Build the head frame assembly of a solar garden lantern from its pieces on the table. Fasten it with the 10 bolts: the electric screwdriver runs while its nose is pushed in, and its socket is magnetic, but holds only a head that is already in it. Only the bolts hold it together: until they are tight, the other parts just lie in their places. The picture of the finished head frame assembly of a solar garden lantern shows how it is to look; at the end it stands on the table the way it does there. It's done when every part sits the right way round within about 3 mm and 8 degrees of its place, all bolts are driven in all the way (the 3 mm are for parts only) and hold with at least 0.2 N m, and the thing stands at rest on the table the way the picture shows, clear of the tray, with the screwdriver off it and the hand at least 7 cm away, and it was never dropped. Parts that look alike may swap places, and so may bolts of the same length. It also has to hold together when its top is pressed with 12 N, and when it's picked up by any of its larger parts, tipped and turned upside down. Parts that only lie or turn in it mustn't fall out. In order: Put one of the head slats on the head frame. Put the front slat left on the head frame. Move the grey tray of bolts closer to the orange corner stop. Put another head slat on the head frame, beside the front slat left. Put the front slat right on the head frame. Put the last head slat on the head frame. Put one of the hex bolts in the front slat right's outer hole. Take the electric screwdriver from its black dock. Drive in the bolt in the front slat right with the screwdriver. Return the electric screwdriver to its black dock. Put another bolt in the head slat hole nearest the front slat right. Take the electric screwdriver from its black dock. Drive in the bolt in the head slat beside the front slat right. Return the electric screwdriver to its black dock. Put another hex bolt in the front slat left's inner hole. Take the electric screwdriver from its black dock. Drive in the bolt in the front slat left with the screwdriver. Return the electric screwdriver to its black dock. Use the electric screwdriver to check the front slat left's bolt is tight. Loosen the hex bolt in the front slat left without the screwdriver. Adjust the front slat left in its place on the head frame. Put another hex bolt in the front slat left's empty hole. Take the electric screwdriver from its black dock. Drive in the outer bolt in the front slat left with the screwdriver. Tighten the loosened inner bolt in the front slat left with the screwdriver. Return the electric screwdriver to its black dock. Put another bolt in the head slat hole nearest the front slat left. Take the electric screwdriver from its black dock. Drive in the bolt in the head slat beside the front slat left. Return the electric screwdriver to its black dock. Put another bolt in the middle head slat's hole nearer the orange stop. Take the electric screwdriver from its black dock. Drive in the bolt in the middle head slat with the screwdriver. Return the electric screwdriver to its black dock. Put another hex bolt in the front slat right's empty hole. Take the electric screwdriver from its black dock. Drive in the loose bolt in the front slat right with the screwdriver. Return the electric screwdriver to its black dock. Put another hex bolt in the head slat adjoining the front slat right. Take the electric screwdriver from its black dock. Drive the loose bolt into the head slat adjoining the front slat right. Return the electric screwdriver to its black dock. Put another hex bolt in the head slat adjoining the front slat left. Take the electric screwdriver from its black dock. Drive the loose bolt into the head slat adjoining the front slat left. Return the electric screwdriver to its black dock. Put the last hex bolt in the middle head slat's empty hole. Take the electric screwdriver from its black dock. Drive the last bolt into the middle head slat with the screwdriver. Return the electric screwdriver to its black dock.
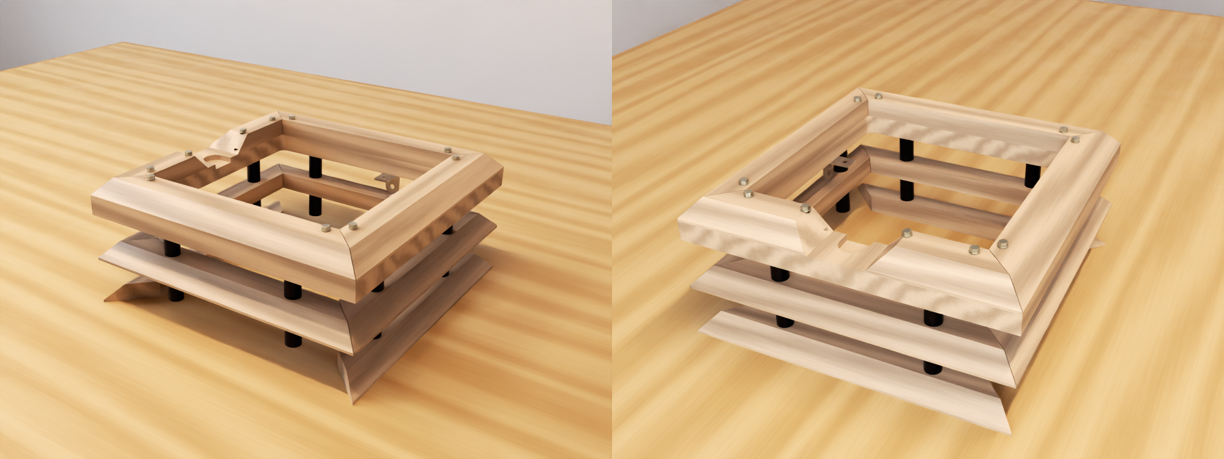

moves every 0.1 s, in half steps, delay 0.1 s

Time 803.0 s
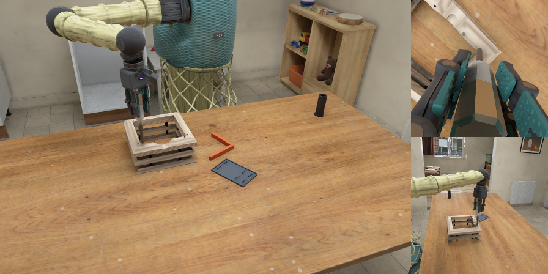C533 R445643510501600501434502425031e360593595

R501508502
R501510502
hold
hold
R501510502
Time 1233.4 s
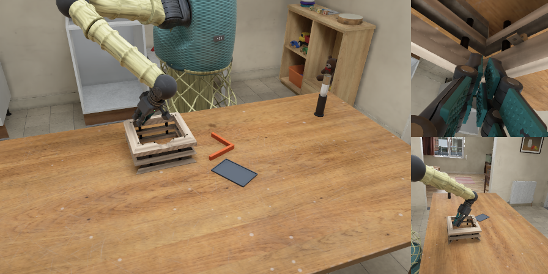C533 R436674547449577537437495423006e378572584

R492500509
R493500508
R495500507
R498502504
R500504503
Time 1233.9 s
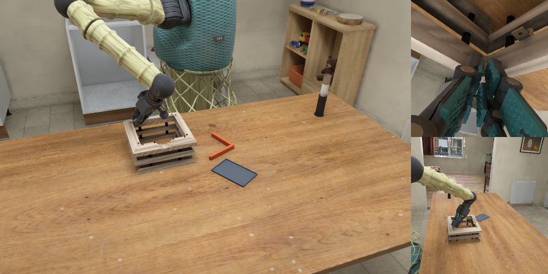C533 R434675549449577537437495423006e376573586

R501504502
R501506502
R501506502
hold
R500502500
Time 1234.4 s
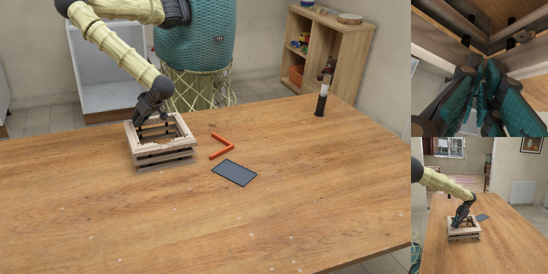C533 R434676550448577537437495423006e376573586

hold
hold
R501502502
R501504502
hold
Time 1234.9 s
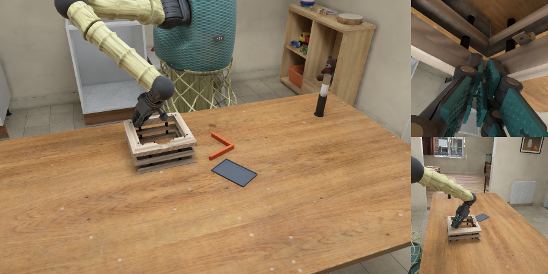C533 R434677550449577538437495423006e376574585

hold
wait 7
R500498500500500500505
hold
hold
R501500502
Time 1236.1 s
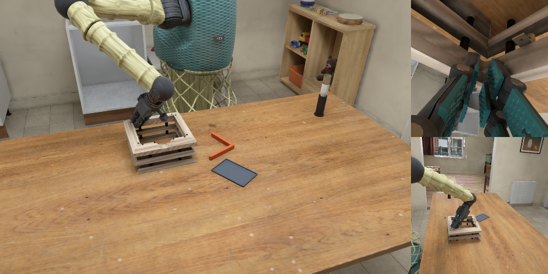C533 R434677549449577538437495423011e376574585

hold
hold
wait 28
R501494502
R501486502
R505478503500498500500
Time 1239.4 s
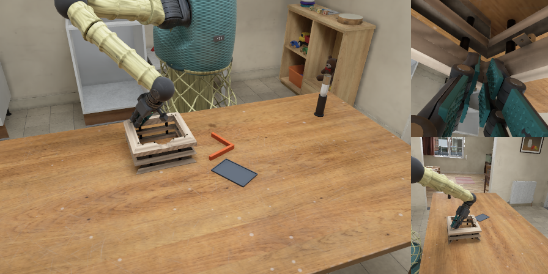C533 R434677550449577538437495423011e376573585

R515468506e510472502
R530464512500496497505e520460499
R548472518502494493500
R563482524504492492504
R575488526502490490500e538482480
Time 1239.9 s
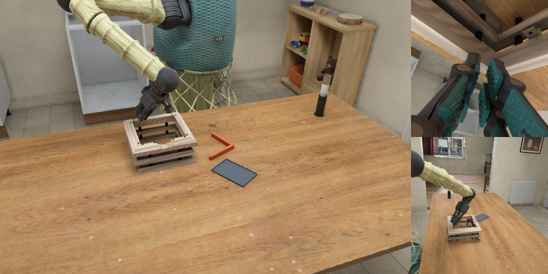C533 R440670552449578536439497421011e379567586

R588488529503488487506
R595486534503488487500e545484476
R596486536501486486503
R596488536503486485500e551484477
R597486534503488485503
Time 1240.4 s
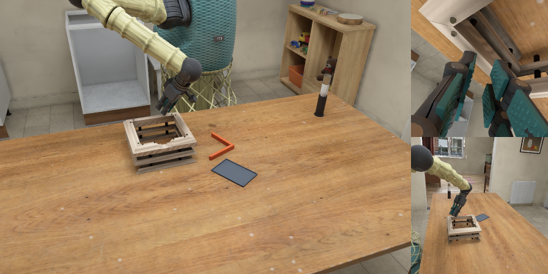C533 R466666561454583532450505413020e394560578

R599484536503488487500e556486478
R600484538503486487500
R596488536501486486500
R596486533501486486504e560488479
R598488532501486486500
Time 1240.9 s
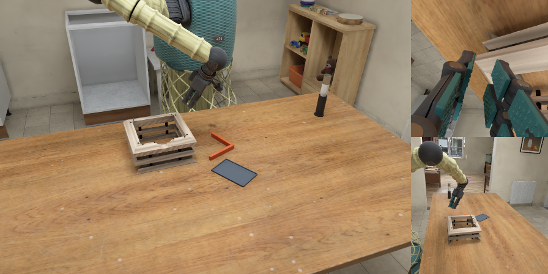C533 R489663569459587528461512408022e408556573

R599488530501486486500e567492482
R599486533501486486500
R599484536501486486504e568492486
R596484536500486487500
R595486534500486487503e569494490
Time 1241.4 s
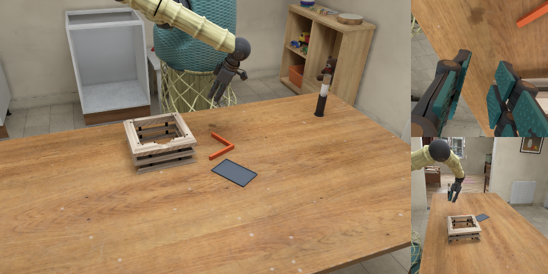C533 R515659578466591524476516404031e427553569

R595486534500486487500
R595484534500484487500e572496493
R596484533500484487500
R597486534500486487504e576498498
R597486534498486488500
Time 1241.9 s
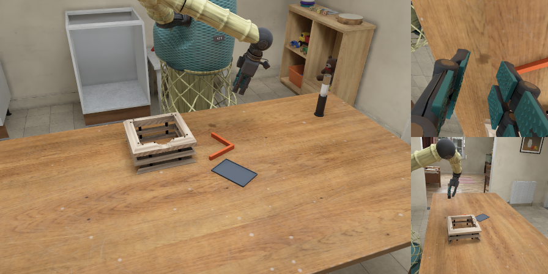C533 R543655588473594519493518402037e451550567

R599486533498484488500e579500503
R602484533498484488500
R599486533498484488504e578502507
R597486534498484488500
R596486536498484488500e576504511
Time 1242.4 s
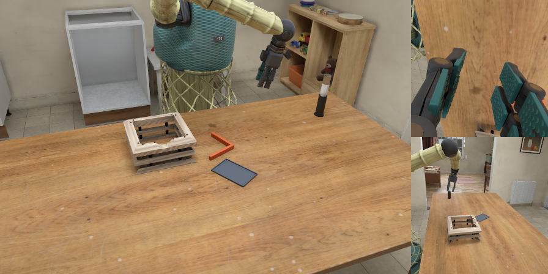C533 R566651596479597514508516402042e469550568

R597486534498484488503
R596488533497484490505e575504516
R596486533497484490500
R599484533497484490500e576506524
R600482535496484488500
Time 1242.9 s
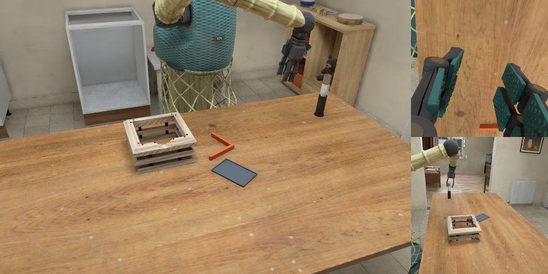C533 R592648605485598510524513404047e490550573

R600482535496484488504e575506529
R597482534495484491500
R595486534495484491500e572508532
R590486532495484491500
R584488527495486491504e561510531
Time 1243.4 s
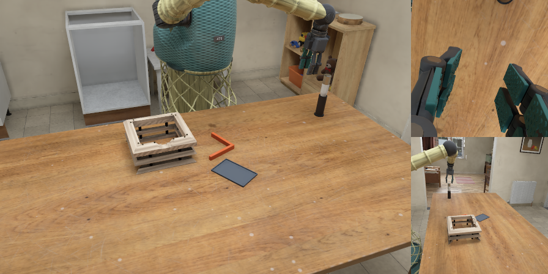C533 R618643614492600505539507408051e511552581

R574490525495488491500
R564492522497490493500
R554492518498490494500e537510524
R544500513498492494500
R533518509496494495500
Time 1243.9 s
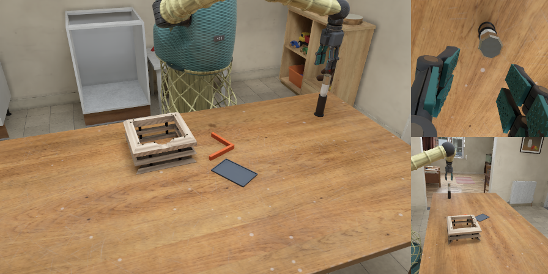C533 R637641621498600501549502413055e526554589

R523536507497496497504
R511552504e516530497
R503562500500500500497
R499568498e511536491
R500568500499500498497
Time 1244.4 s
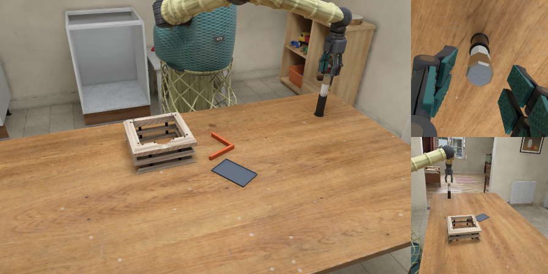C533 R642651623499600500552501415057e532560591

R498566501
R500556503500500500495e509530495
R498544501
R499532498502500499497
R498520501
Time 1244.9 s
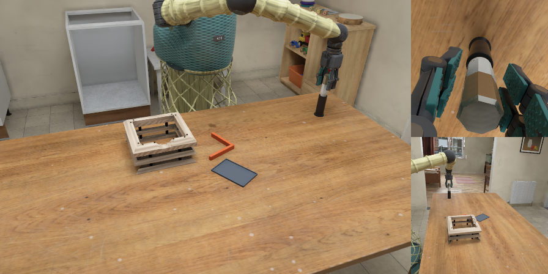C533 R642667623499600500552500415049e535568590

R498510501499500498500
hold
hold
hold
hold
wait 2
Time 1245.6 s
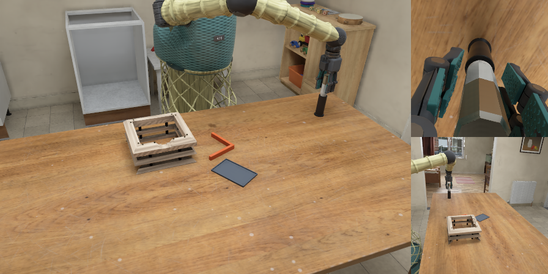C533 R642671623500600500552500415046e535569590

R500500500500500500460
R500500500500500500460
R500500500500500500460
R500500500500500500469
R498500501
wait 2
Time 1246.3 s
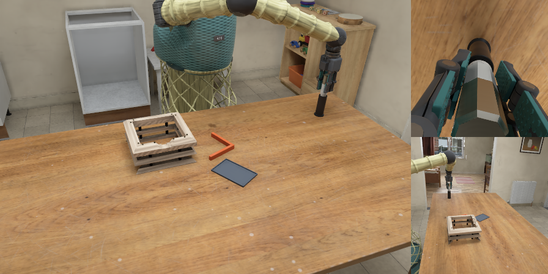C533 R642670623500600500552500415031e535569590

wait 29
R498496501
R498488501
R500472500
R500452500e493482501
R500432500
R500416500e485462504
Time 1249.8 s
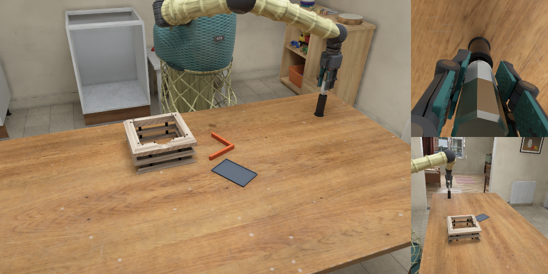C533 R642665623500600500552500415031e534567590

R500406500
R498410501
R493418498e481462502
R481428492501502502500
R463446486501506502500
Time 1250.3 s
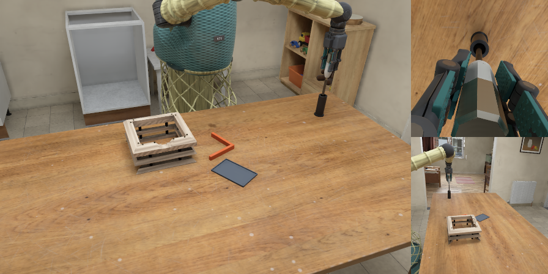C533 R641643623500600500552499415031e529555591

R446470484500508500500e448472477
R428488481500508500500
R412494474500508500500e421478463
R402494468501510502500
R397496468501512502500e407480465
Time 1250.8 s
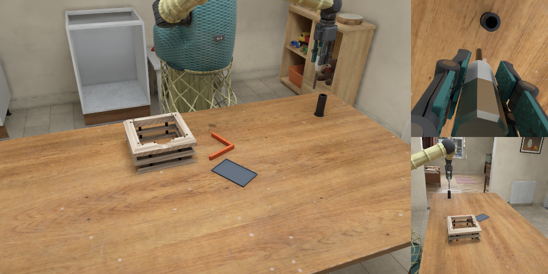C533 R626635618501600499546499411031e513548584

R398498467501512502500
R398500467501512502500e404484470
R397498468501512502500
R395498466500512503500e399488477
R396496463498512501500
